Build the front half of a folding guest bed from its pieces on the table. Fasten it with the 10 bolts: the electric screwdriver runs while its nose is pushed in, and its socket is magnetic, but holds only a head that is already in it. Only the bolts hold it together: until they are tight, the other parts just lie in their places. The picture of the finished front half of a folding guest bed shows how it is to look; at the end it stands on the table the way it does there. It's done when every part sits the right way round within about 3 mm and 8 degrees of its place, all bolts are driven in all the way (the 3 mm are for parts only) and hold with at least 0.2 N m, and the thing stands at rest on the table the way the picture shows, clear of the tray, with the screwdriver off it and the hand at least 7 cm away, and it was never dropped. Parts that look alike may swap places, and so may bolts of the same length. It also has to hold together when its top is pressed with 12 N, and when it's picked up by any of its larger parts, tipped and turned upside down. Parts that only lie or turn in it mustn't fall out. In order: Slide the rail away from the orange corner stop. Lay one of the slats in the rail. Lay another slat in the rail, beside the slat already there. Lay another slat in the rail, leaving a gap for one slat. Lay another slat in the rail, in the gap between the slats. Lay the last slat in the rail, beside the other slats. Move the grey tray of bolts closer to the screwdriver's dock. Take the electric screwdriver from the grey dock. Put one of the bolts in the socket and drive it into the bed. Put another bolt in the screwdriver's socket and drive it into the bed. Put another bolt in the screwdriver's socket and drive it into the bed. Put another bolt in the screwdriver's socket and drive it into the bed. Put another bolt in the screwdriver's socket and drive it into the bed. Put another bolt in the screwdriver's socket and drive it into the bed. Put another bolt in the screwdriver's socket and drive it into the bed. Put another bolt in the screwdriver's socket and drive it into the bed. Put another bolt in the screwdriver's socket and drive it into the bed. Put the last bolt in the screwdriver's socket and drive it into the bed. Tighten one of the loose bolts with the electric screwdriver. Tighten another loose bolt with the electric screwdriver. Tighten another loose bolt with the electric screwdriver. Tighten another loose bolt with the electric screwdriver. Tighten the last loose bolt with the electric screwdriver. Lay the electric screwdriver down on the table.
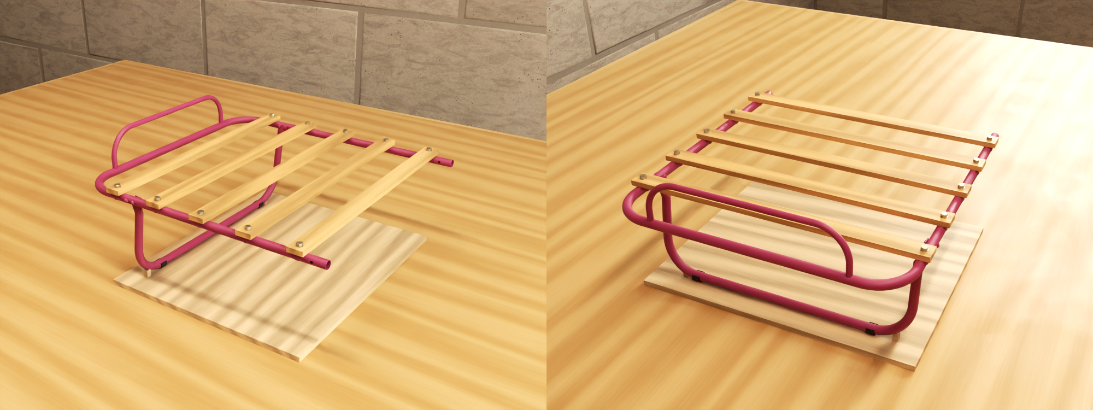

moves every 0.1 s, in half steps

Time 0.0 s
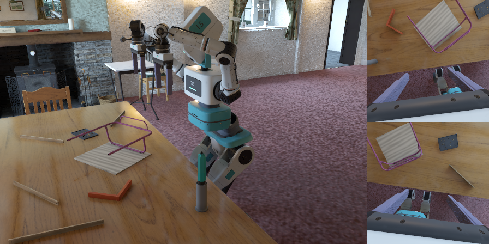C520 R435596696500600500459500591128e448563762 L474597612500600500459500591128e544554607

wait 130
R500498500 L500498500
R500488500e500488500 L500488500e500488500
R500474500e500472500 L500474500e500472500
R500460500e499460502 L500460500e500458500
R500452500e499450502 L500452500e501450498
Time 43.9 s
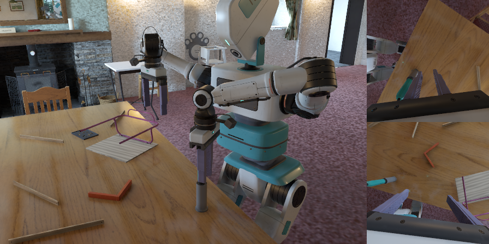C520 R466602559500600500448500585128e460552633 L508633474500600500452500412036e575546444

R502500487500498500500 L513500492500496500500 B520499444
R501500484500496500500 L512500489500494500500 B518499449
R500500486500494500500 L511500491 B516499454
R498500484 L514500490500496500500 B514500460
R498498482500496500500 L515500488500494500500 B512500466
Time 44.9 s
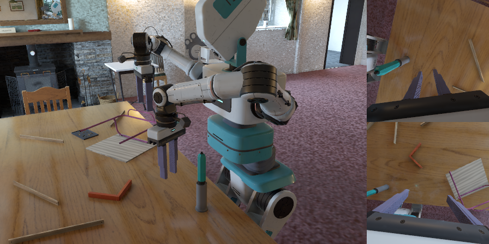C520 R455602571500600500463500593128e467548644 L482633480500600500438500422036e540546435

R498500482 L515500486500494500500
R499500487499496502500 L511498491500496500500
R497500493 L505500496
R499500497
hold
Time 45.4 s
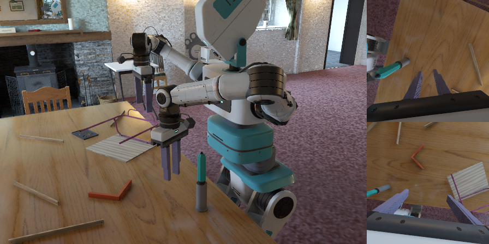C520 R455602568500600500461500592128e466547642 L485633478500600500440500420036e543547434

hold
R500500500 L503500499
hold
hold
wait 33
L494504491501498503500
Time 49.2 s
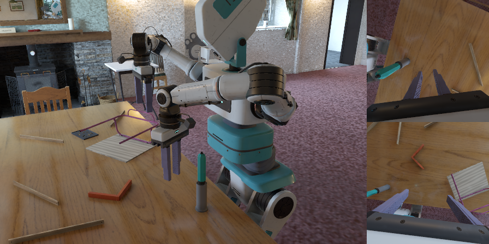C520 R455602568500600500461500592128e466547642 L485633478500600500440500420036e543547434

L484510477502498504500
L473520458504496508500
L462528443505494513500
L455534431508492517500
L451538423508490517503
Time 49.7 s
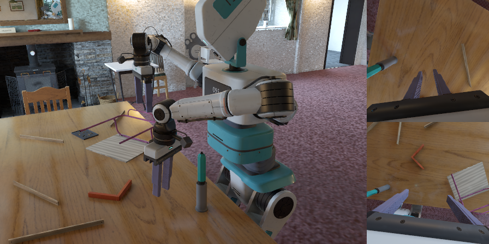C520 R455602568500600499461500592128e466547642 L475640463489599505445498416036e548554428

L446538422508490517500e515536481
L443538423508492517497
L446536422508492517500
L447536421509490518500
L448534424509490518500
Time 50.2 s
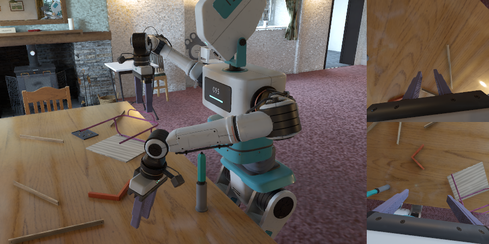C520 R455602568500600500461500592128e466547642 L460651441473595512453498412033e551565424

L450534425510492517493
L450534425510492517500
L450536425509492518500
L456538436507492514500
L467542453505494511500
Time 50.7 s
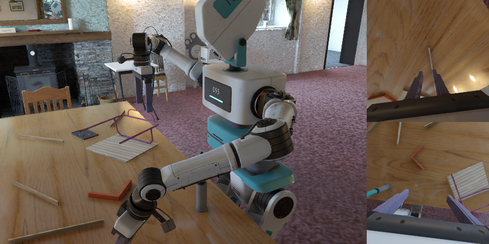C520 R455602568500600500461500592128e466547642 L448661422459590518460500409032e547578423

L479538474503496507500
L491532489
L497520498501500503500
hold
hold
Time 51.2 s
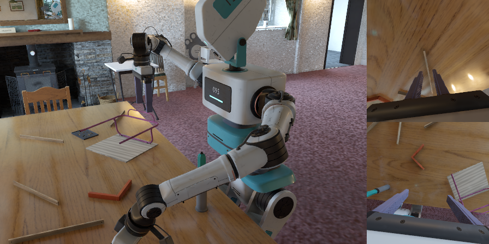C520 R455602568500600500461500592128e466547642 L446667419457588519460500408032e545583424

hold
hold
hold
L504508498e500494500
L511520498
L513530495500498500496
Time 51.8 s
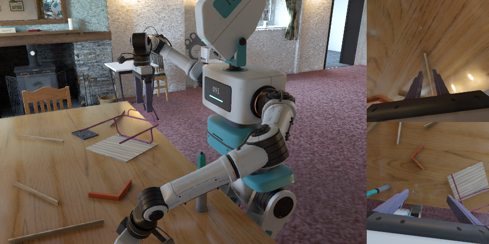C520 R455602568500600500461500592128e466547642 L447670419457588519460500408032e545583424

L513540495
L511540495500500500492
L504534498
L502522501
L500508500
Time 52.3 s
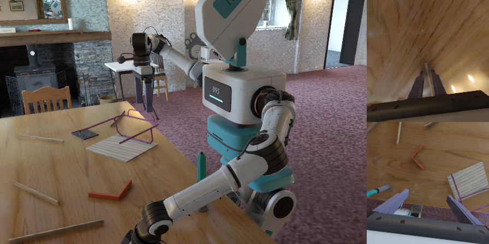C520 R455602568500600500461500592128e466547642 L449678418457588519461500408024e545588424

hold
L500500500
L500500500500500500476
L500500500
hold
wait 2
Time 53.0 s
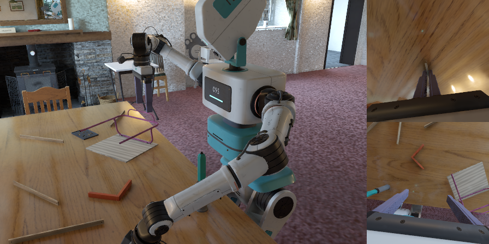C520 R455602568500600500461500592128e466547642 L449678418457588519461500408005e545588424

hold
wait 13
R500500500500500500492
R493506493494500498500 L500486500
R482512480487500494475 L500466500
R466522468478500490500 L499446509500498500500
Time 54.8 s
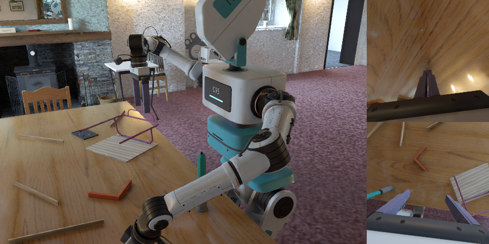C520 R452604565503600493461508592107e465549642 L449673418457588518461500408005e546586423

R455528452468500486465 L498432521503496499500
R448534445462500484500 L496434548509490501500
R443534442458500484480 L494448580515484503500
R441536441456500482500 L493460599518480502500
R439538440455502481485e484552499 L493466604519480503500e506466502
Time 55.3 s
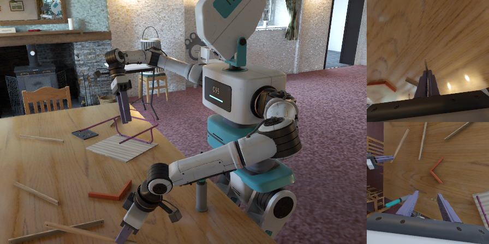C520 R437613549519588457465547581052e460562644 L448658437452585521474509404005e551576422

R443534442458502484500 L493468604521480502500
R448526448463500487495 L495468603521480502500
R460520459471500490500 L496466606521480502500e494480505
R471514471480502494500 L493464606521480502500
R485506483489502498500 L491462605521480502500e478478511
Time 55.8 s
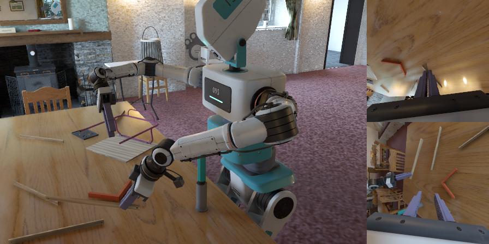C520 R426619538528571435472570565042e456574640 L446649466446580527492527404005e549568424

L494466605522480500500e477490509
L494470605522482500500
R500500500500500500500 L494472605523482501500
L494470605523480501500
L495472603522482500500
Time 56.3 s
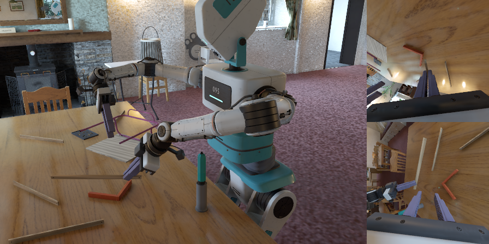C520 R425619538527571435472571565042e455574639 L445640496440573532509546411005e540565428

L494470602522482500500
L492470601524482500500e453516523
L492468601524482500500
L494464605524484500500e445518535
L493464599522484500500
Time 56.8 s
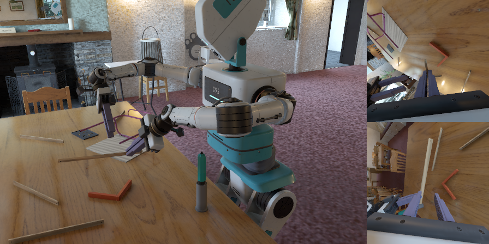C520 R425619538527571435472571565042e455574639 L443631524435566537522563426005e526569435

L495468589520486499500
L497476568517490500500e463512533
L496484545512494501500
L498490525
L499498509503498499500
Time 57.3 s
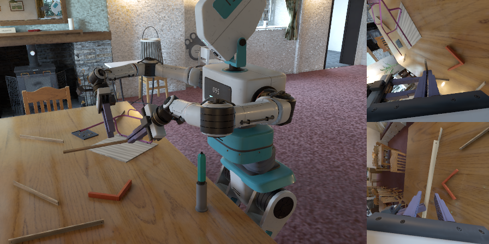C520 R426619538527571435472571565042e455574639 L442626538432563539528571435004e517571444

hold
hold
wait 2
R501502498
R503510492
R507520483500500500494
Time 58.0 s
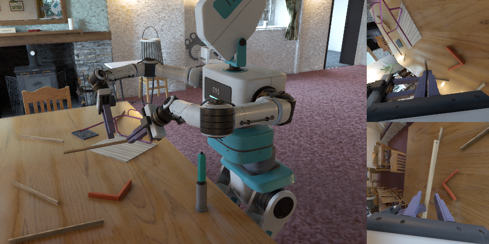C520 R426621537527571435472571565042e455575639 L442627538432563539528571435004e517572444

R510528475
R511532473500500500488
R511526476
R510520482
R504510491
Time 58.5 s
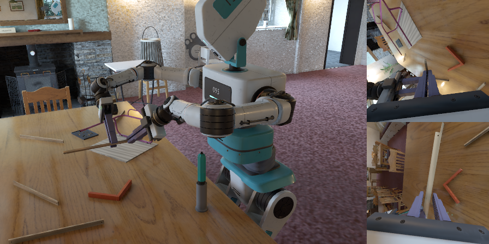C520 R429627531528571435472571565030e454577636 L442627538432563539528571435004e517572444

hold
hold
R500500500500500500470
hold
hold
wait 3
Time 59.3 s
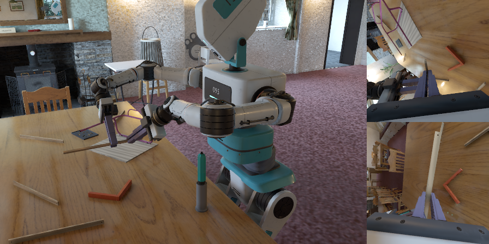C520 R429628531528571435472571565016e454577636 L442627538432563539528571435005e517572444

hold
hold
hold
hold
hold
hold
hold
hold
L500500500
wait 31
L500500500500500500526
hold
hold
hold
hold
hold
hold
hold
hold
hold
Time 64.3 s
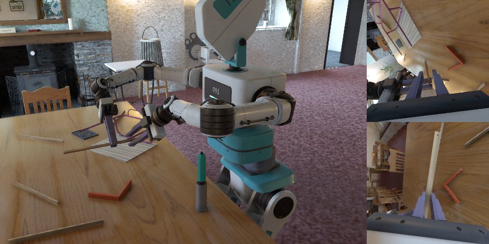C520 R429628530528571435472571565016e454577636 L442627538432563539528571435031e517572444

L504496498
L513488492
R498500506503502499500e502490501 L519482479497500501500
R491504523509506497500 L515488460491502499500
R484506545516512494500 L502502443485502494500e527466482
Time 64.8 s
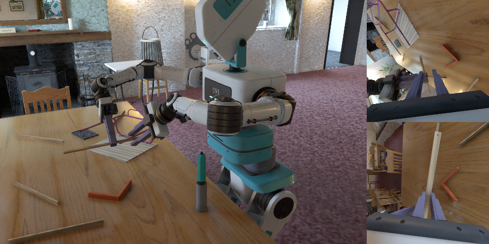C520 R427628534527573437476568569016e454576636 L445624531433565536528568432031e521569440

R473512571524520492500 L477530431477502491500
R467518591532526492500 L456550426472502491500
R462520600537532491500 L448556426472502491500e487492515
R461520604539534493500 L449554429472502491500
R460520606538534494500 L449552429472502491500
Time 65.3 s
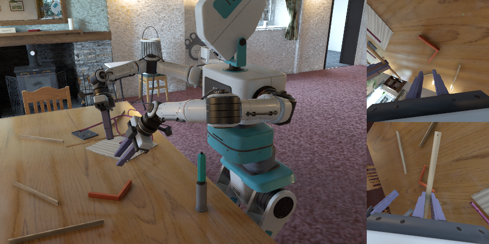C520 R418633560518588457503543590016e458571643 L433637511440577520531546417031e520565442

R459520607537536496500e512480515 L450554427473502489504
R460518608536538498500 L450552427473502489500
R463518608533538501500 L449550429471502490500
R462520610534538504500 L451550430471502490497
R460520608533538505500e510490510 L451548430473502489500
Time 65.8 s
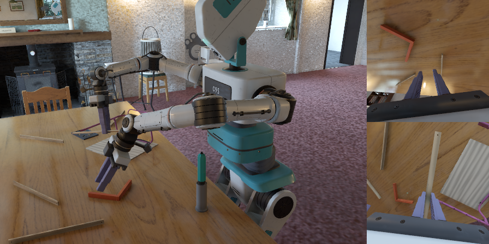C520 R407639591507598483538514592016e461568648 L419651492449586499533519407035e512569449

R460520601530538506500 L452548429473504489500e466526542
R465520590527534506500 L456548436475504490500
R475528565520524506500 L464544454480502494500
R486538539511514505500 L477546470488500497500
R493536517 L490536486494500498500
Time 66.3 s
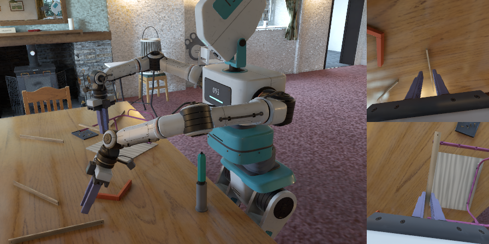C520 R400647609500600500558500581016e463568650 L409664478456588486532500405032e504578460

R498528503 L498526496
R501514498
R501504498500500500500
hold
hold
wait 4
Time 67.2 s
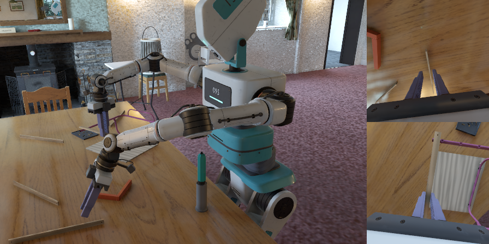C520 R400650609500600500558500581016e462569650 L409667478455588485531500405032e504580461

hold
hold
R505504506
R513510513
R516512516500498500500
R513512513
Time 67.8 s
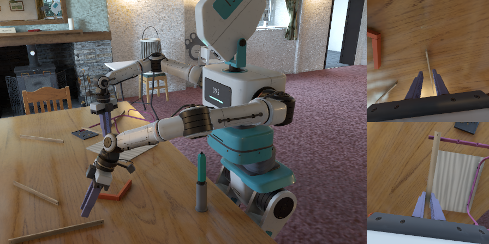C520 R402652612500600500557500582016e464570653 L409667478455588485531500405032e504580461

R507510507
R504510505
hold
hold
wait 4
R500502500500500500515 L503508499
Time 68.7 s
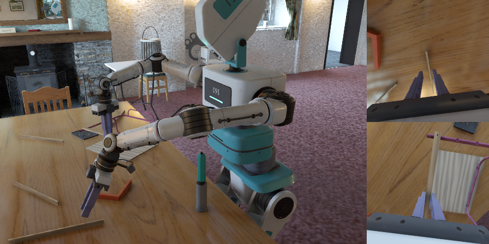C520 R403653612499600500557500582016e465571654 L409667478455588485531500405032e504580461

R500502500500500500513 L508522498
L511534495500498500496
L508538496
L507538497500500500492
L504532501
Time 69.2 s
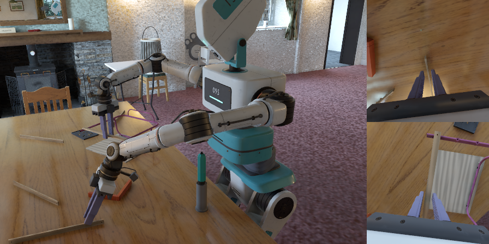C520 R403653612499600500557500582029e465571654 L411675477456588485532500405024e504584460

L499520502
L499510502
hold
hold
L501500498500500500476
hold
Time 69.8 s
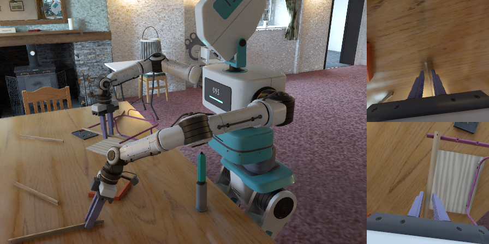C520 R403653612499600500557500582029e465571654 L411678478456588485532500405024e504586461

L500500500
hold
hold
hold
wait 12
L500492500
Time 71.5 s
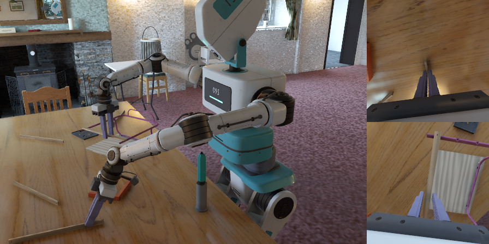C520 R403653612499600500557500582029e465571654 L411678478456588485532500405005e504586461

L500476500
L501454503500502500500
L504434508499510497500
L510432517497524491500
L519450532494544484500
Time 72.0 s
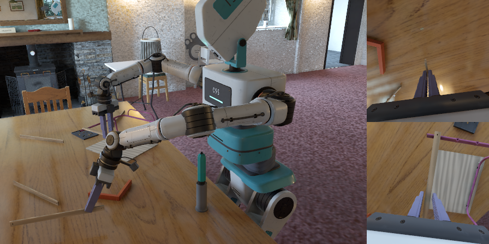C520 R403653612499600500557500582029e465571654 L413664481458590489518497402005e506578458

L524466543493560481500
L525474546495568482500
R500492500 L525476546497568486500
R502476501 L526476547501568488500
R509456497498498499500 L526476547501570491500e501498498
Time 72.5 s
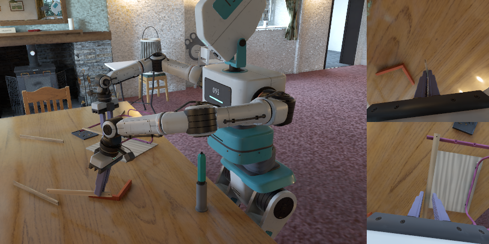C520 R403650612499600500557500582029e465570654 L420656494470595510455495411005e507576456

R523440487493492496500e514482512 L526476547502570494500
R545440470487482494506 L526476547504570498500
R567458451480474494500 L527476545506570502500
R582472440476468493504 L529476543508570503500
R586476437473466494500 L529474546509568504500
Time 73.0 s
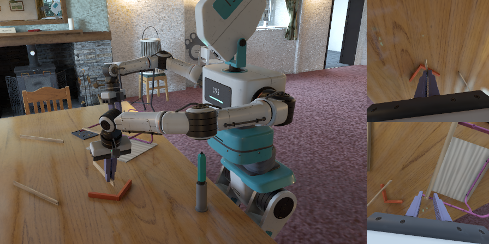C520 R420637601506599484538513592035e471569661 L428649506484594530409498458005e507578455

R587476436472464495500 L528474548512568508500
R588476434472464495500 L528474548514568512500
R588476434471466497504e525510524 L529472546514566515500
R587474436470468499500 L527472545518566517500
R589472437468468500505 L526472547521564519500
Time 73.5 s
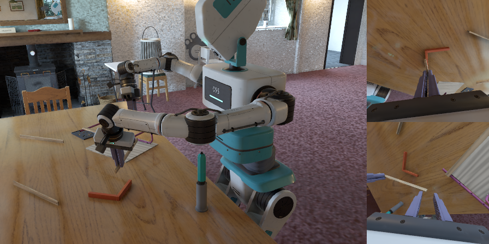C520 R444630583515591462507538592038e479573668 L436641520497587549403486519005e507582456

R589474437467468502500 L526472547521562522500
R589474437467470502500 L526470547522562525500
R590474435466470504500 L528470548525560527500
R584474436467472506504 L528470548526558530500
R575476442469476506500 L527470545527556531500
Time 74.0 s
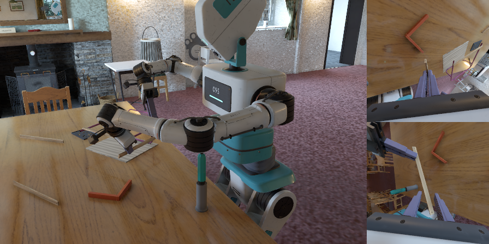C520 R468623566524578442480563575042e484577672 L444633533510575566435455561005e506588458

R560480454474480506500 L524472543529552532500
R542486466481486504500 L522474539527544531500
R525492481487492501500 L519478530522534525500
R510496492 L513484521516524518500
L508492513510514510500
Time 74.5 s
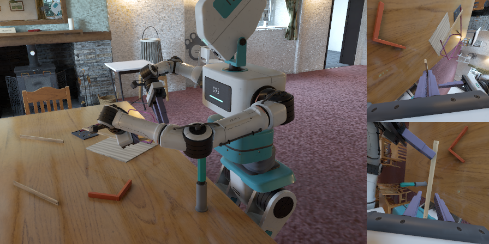C520 R476620559528571435472571565042e485579673 L449627541518563576471430565005e505593460

L504496505
hold
L498500499500500500500
hold
L500500500
hold
R501502498
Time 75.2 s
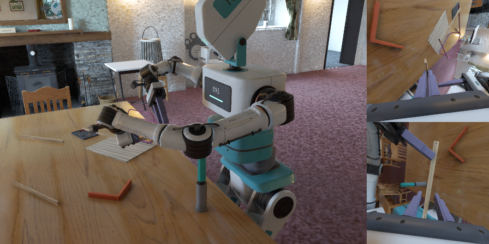C520 R476620559528571435472571565042e485579673 L449627542519562576472429565005e505594461

R506510492
R508520484500500500494
R510526478
R513530477500500500488
R512526479e485488487
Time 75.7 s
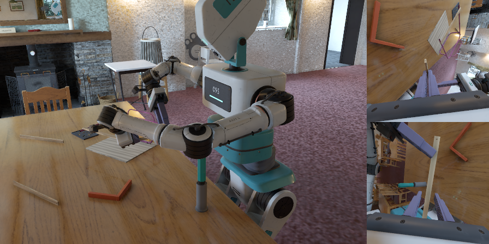C520 R478625555528571435472571565042e482578671 L449627542519562576472429565005e505594461

R507518483
R502508489
hold
hold
R500500500500500500470
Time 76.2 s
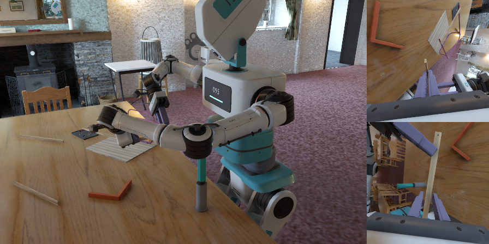C520 R479628552528571435472571565030e480576669 L449627542519562576472429565005e505594460

hold
R500500500
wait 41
L500500500500500500525
hold
hold
hold
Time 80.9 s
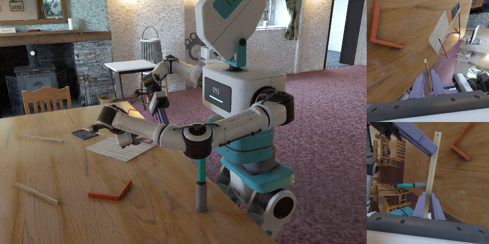C520 R479628552528571435472571565016e480576669 L449627542519562576472429565030e505594460

hold
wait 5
L499494494
L495482482
R496502507503502499500 L496474463494498501500
R484504520508506498500 L502476443482498502500
